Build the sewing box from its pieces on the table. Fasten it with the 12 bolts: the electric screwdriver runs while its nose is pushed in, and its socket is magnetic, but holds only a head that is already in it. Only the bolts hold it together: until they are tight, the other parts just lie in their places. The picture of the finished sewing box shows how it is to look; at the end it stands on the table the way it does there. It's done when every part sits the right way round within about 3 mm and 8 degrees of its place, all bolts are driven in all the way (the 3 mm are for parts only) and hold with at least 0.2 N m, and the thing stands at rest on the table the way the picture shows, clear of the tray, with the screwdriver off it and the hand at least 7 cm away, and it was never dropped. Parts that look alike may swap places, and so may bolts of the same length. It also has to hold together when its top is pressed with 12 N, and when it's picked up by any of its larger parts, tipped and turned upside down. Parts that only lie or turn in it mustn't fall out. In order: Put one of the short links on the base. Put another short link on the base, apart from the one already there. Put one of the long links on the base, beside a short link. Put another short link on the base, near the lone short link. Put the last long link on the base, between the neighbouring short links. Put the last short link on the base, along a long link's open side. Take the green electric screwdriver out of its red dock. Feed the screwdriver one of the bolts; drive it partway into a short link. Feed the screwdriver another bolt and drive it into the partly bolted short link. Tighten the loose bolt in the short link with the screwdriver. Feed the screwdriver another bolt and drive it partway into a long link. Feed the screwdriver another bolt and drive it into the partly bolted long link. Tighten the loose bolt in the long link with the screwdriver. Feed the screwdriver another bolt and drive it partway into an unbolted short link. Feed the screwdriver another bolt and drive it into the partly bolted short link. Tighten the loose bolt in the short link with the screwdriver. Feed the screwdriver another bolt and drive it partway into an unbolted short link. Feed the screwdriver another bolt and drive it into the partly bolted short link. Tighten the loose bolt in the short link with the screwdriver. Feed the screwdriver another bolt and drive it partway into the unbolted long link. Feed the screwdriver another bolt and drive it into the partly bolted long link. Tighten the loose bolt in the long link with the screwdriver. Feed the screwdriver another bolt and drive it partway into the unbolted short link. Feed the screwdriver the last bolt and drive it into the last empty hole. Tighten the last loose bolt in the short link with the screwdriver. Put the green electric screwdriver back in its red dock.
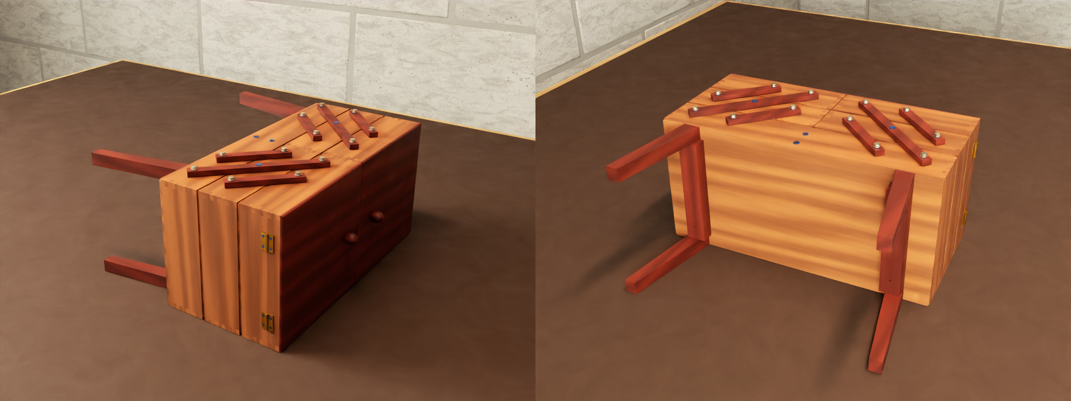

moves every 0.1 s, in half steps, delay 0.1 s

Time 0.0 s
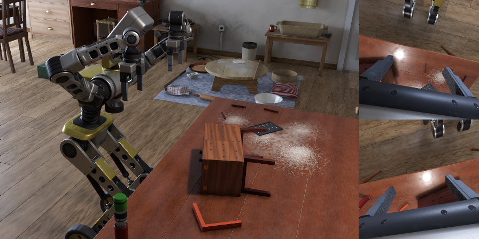C524 R460638621500600500536500593110e395613616 L499637706500600500535500594110e507615769

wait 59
R500496500 L500496500
R500486500e500486500 L500486500e500486500
R500472500e500472500 L500472500e500470500
R500460500e498458499 L500460500e502458501
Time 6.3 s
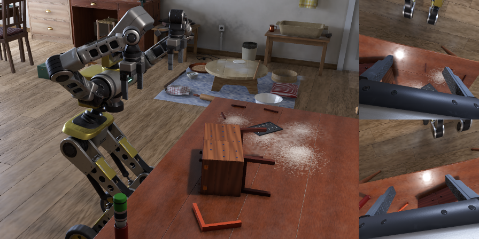C524 R460635621500600500536500593110e395610616 L499633706500600500535500594110e507612769

R500452500e498450499 L500452500e502450501
R500444500e499442497 L500444500e502442501
R500436500e499434497 L500436500e503434499
R500432500e499428495 L500432500e506428501
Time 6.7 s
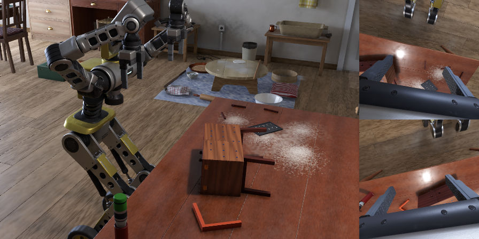C524 R460623621500600500536500593110e395599617 L499621706499600500535500594110e506600769

R500432500e496424491 L500432500e511424502
R500434500e495420485 L500432500e517422503
R500438500e492420482 L500438500e522424502
R500444500e491424476 L500444500e528428503
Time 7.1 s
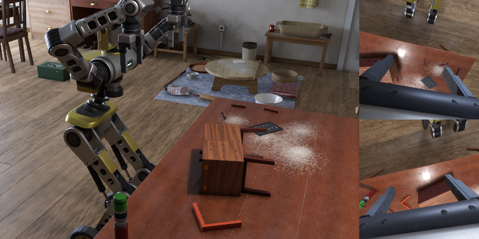C524 R460608621500600500536500593110e396587619 L499607706499600499535501594110e503587769

R500452500e490430473 L500452500e534436502
R500464500e489438472 L500462500e537446501
R500478500e489452472 L501476498e535460500
R501490498e492468474 L501490498e532474501
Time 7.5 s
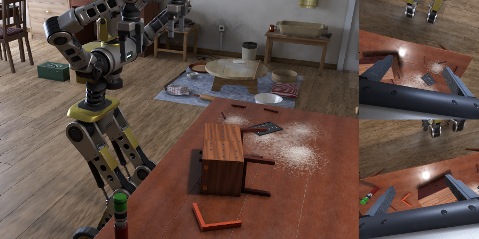C524 R460600621500600499536500593110e395578619 L499599706500600500535501594110e504579769

Re493482480 Le524484503
L500500500
hold
hold
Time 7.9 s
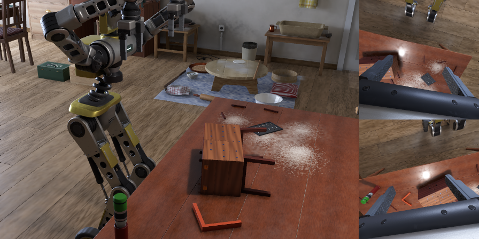C524 R460600621500600500536500593110e395575616 L499599706500600500535500594110e507577770

hold
hold
R497498501 L499498497 B505500493
R486500496500504500500 L496500491500504500500 B513500481
R474502489500508500500 L495502476500508500500 B524499466
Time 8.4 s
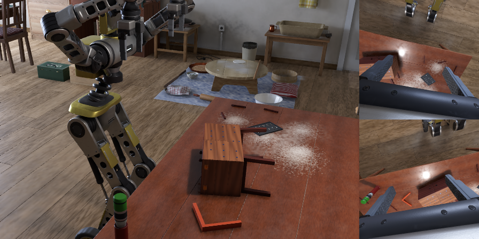C524 R459600620500600499537501593110e393576615 L500598704500600500537500593110e510576766

R463502485500510500500 L492502467500510500500 B533499453
R457500486500512500500e465514505 L490500466500512500500 B541498442
R458500492502512501500e463504515 L489500472500512500500 B546497433
R465498496502508501500e469498521 L489500479500508500500 B550496428
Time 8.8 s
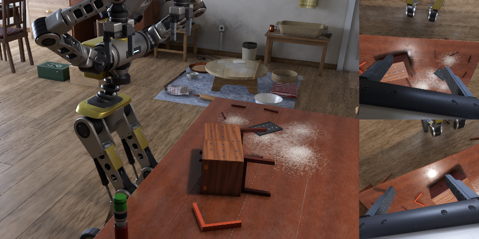C524 R448600607501600499557500582110e382579615 L506599680500600500557500582110e527576737

R473500498500506500500 L489500484500506500500 B551497426
R486500501499504502500e488498512 L493500491500504500500 B550497428
B547497432
R505498499500498500500 L502498504500498500500 B542497439
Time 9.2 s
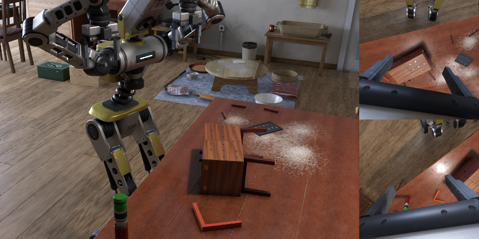C524 R435600594500600500577500564110e376579619 L510599650500600500576500565110e544576701

R515500495500496500500e513500487 L508500507500496500500 B535498449
R525500494500492500500e519498479 L512500514500494500500 B526499461
R535498493500490500500e525492478 L518498520500490500500 B516500475
R544498493500490500500 L523498523500488500500 B507500490
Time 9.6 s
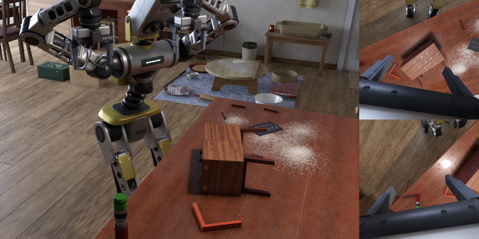C524 R433600585500600500583500556110e377578616 L513599633500600501583500556110e553576683

R546498493500488500500e532482482 L525498524500488500500
R539498493498490499500 L523500521500490500500
R524500495498494499500 L513500513500494500500
L504500505
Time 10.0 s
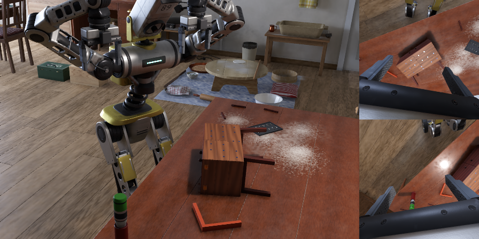C524 R441600583500600500579500562110e382575613 L518599636499600500578500562110e557577687

R503500499
Re502506492 L500500500
hold
hold
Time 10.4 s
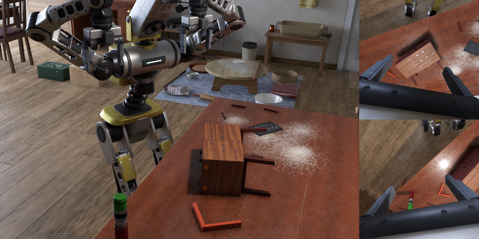C524 R442600583500600499578500562110e383575612 L518599637499600500578500562110e558577687

hold
hold
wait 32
L502502501500500500460
L512508503497500498460e509496517
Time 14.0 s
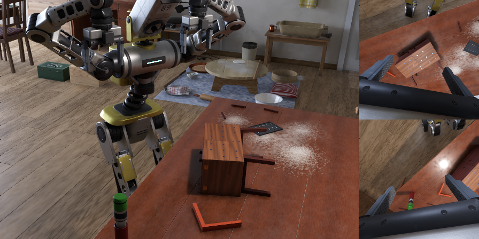C524 R442600583500600499578500562110e383575612 L518599637499600500578500562109e558577687

L529516506492498498460e520492537
L554528516485496494460e535490570
L573538525482496491500e544494594
L583544529477498491500
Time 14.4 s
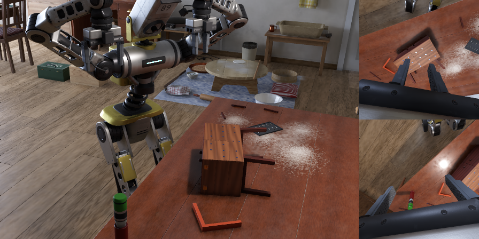C524 R442600583500600499578500562110e383575612 L527603639503600493577502564030e564575701

L587546526477498491500e553534587
L590548521477496491500
L591548519476494490500
L589550523477496488500
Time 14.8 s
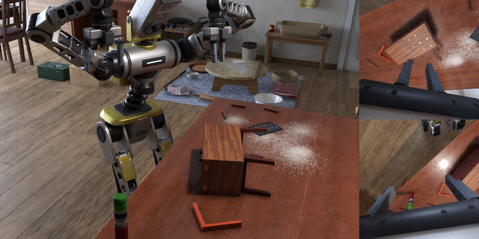C524 R442600583500600499578500562110e383575612 L545614644510597476576508565030e575585719

L588552524477496488500
L586552523478496489500
L589552523478496489500
L590550521477496491500
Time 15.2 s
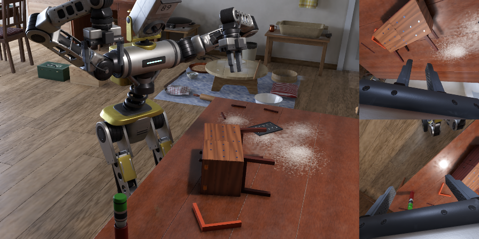C524 R442600583500600499578500562110e383575612 L564625649519590460575513565030e580600737

L592548522476496490500
L591548524477494488500
L588550529477494488500
L589548530476496490500
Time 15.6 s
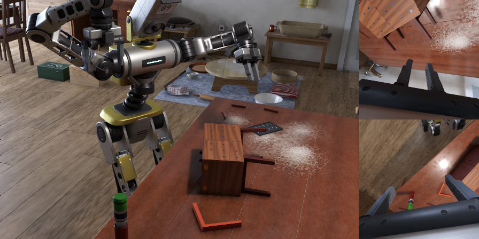C524 R442600583500600499578500562110e383575612 L584636654527580446574519565030e577614755

L591546531476496490500
L591546531477496488500
L588548529477496488500
L583548524477496491500
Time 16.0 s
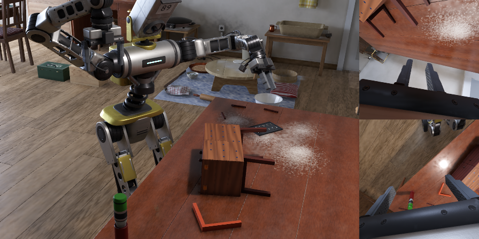C524 R442600583500600499578500562110e383575612 L603646661534566434574525563030e570622768

L578546521479496492500
L559534514484496493500
L536520510489498496500
L517508503
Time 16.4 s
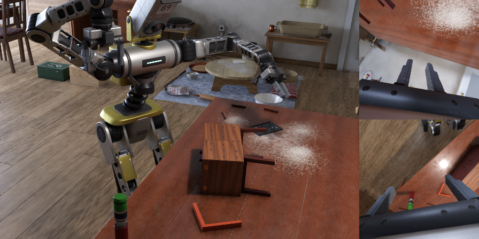C524 R442600583500600499578500562110e383575612 L618654665540555426574529561030e567623772

L506502501498498499500
hold
hold
hold
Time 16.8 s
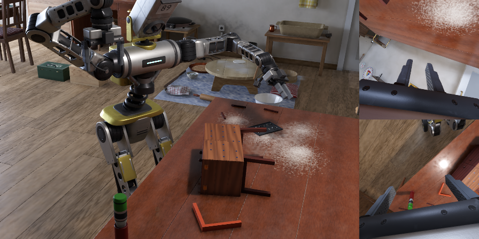C524 R442600583500600499578500562110e383575612 L619655666541553426573529561030e567623772

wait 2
L504498500499500497500
L511496502500500493500
L516494505501502487500
L522490506501502479500
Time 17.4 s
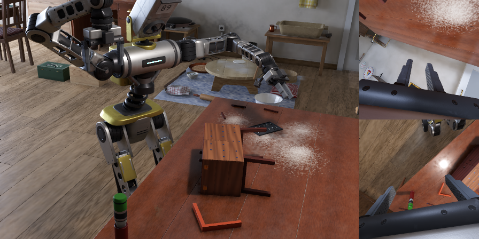C524 R442600583500600499578500562110e383575612 L621655666542552426575527561030e567623772

L528488507501502475500
L532486509502504469500
L534482513504504463500
L534478513505506456500
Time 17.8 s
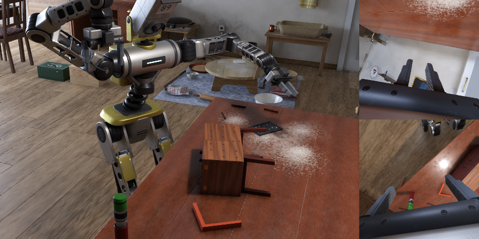C524 R442600583500600499578500562110e383575612 L627652668550543425580509559030e566624773

L531476514505510452500
L527474514507514449500
L522476513512516444500
L513480513516518442500
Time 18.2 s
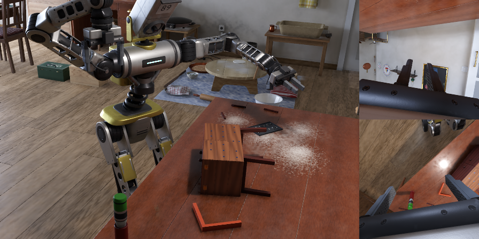C524 R442600583500600499578500562110e383575612 L633646671557527422582476552030e564624775

L504484512520522440500
L496492511524526440500
L487504511530530439500
L478518513533534441500e489496510
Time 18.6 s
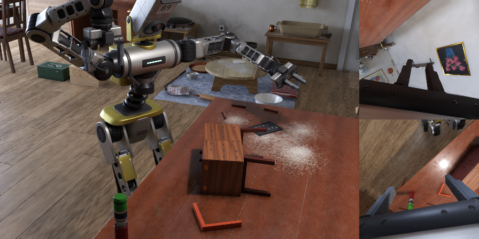C524 R442600583500600499578500562110e383575612 L633644673552516416569434530030e562623777

Re500500500 L470532515537536443500
L464548521543540444500e489496510
L462560529548542447500
L460578539551544454500e489496510
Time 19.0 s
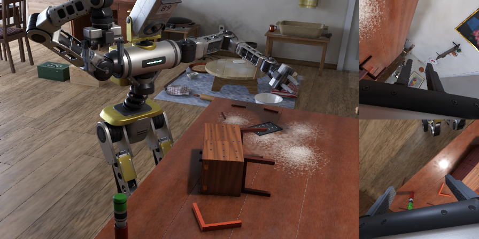C524 R442600583500600499578500562110e383576612 L627652677535523409537408491030e560622779

L463586550552544459500
L466592566556544464500
L468594577559544468500e490490508
L474594591559542472500
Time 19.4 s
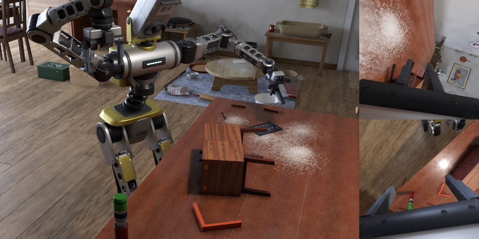C524 R442600583500600499578500562110e383576612 L618671689516552416499415447030e558620781

L479588602559538479500
L482580608559536484500e494492506
L488568614557534487500
L491556616555530491500
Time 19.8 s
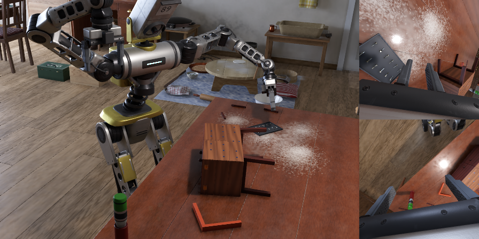C524 R442600583500600499578500562110e383575612 L614689711505581442469446422030e556618782

L492546614552526494500e495494504
L496534605547522495500
L498524597541518497500
L497516587538516499500e497496501
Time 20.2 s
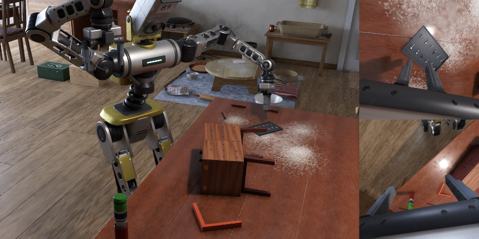C524 R442600583500600499578500562110e383575612 L612698735501597475452478415030e555615783

L499508572532512501500
L500504558525510501500
L500502542519508500500
L501502526512504500500
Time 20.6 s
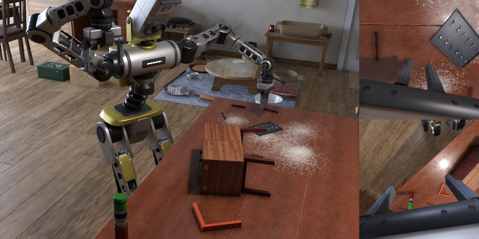C524 R442600583500600499578500562110e383576612 L612700750500600496444497417030e554615783

L500500512
hold
hold
hold
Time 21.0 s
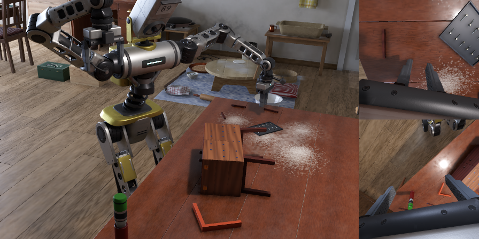C524 R442600583500600499578500562110e383576612 L612700752499600500443499418030e554614783

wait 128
L504502505
L511506513
L521514524500498500500
L532522533
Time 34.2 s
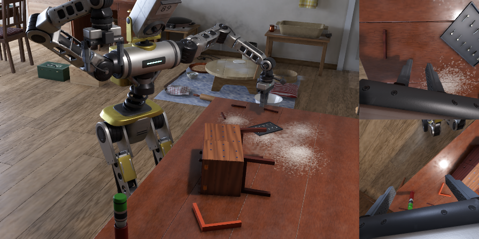C524 R442600583500600499578500562110e383576612 L613700754499600499444499417030e555615782

L535526542500496500500
L537530548
L537530548503496499500
L537526543503496499506
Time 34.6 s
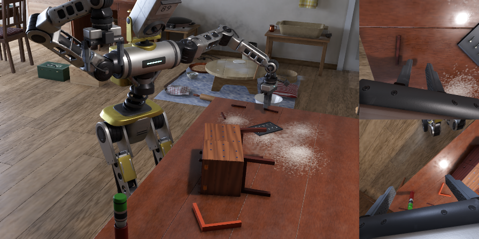C524 R442600583500600499578500562110e383576612 L621706763499600499446499416030e560618778

L529520534500498500500
L521516524
L512510514
hold
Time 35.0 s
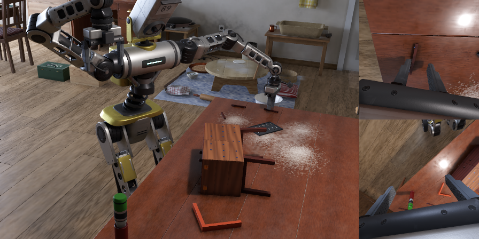C524 R442600583500600499578500562110e383576612 L627711770499600500447499415036e564621775

hold
hold
hold
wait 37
L500504500
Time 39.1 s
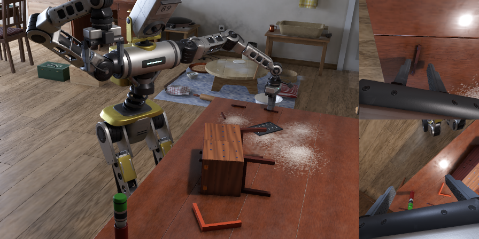C524 R442600583500600499578500562110e383576612 L627711770499600500447499415036e564621775

L500508500
L500514500500498500500
L500520500
L501518498
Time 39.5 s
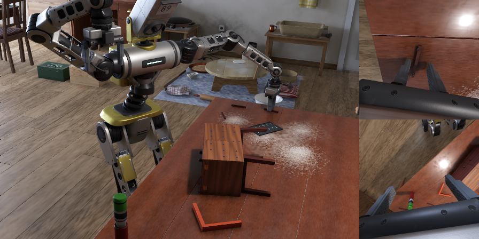C524 R442600583500600499578500562110e383576612 L627714770499600500448500415036e565622773

L498510496
L495504492
L493500489
L490498485
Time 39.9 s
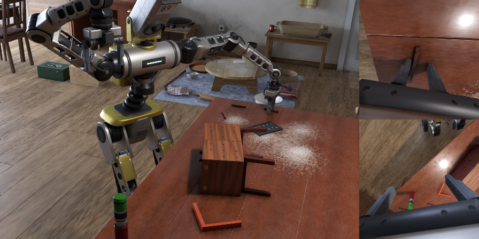C524 R442600583500600499578500562110e383576612 L626715769499600500448499415036e565622773

L489496487
L489494487
L489494487
L491496488
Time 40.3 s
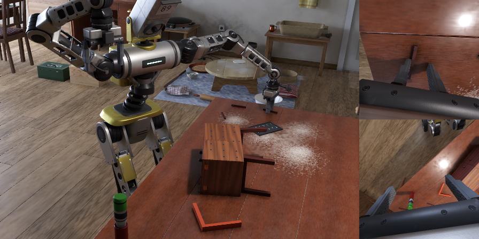C524 R442600583500600499578500562110e383576612 L624714766499600500448500415036e564620775

L493496491
L495496501
L493498516
L494500526e489502510
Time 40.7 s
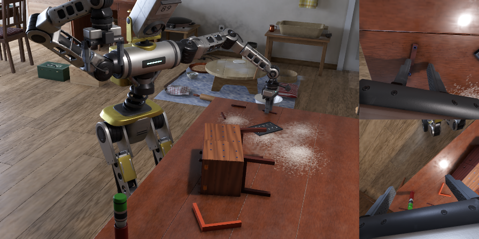C524 R442600583500600499578500562110e383576612 L622713766499600500448500415036e563619776

Re498498499 L494502529
L493506524e494502506
Re498496499 L494510515
L497510505e499506502
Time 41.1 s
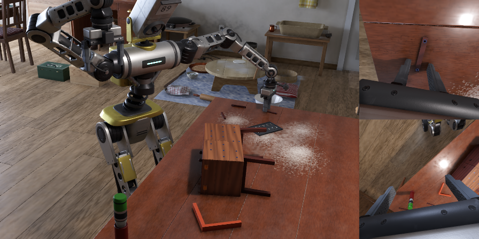C524 R442600583500600499578500562110e383576612 L621715771499600500448499415036e562619777

L500504500
L499504497
hold
hold
L500500500500500500464
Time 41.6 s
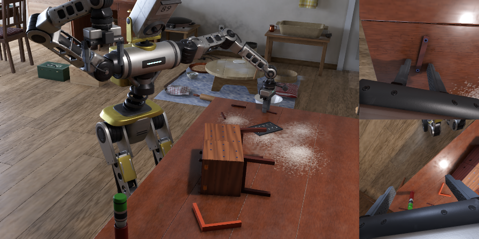C524 R442600583500600499578500562110e383576612 L621715771499600500448500415036e562620777

hold
hold
hold
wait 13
L503494499
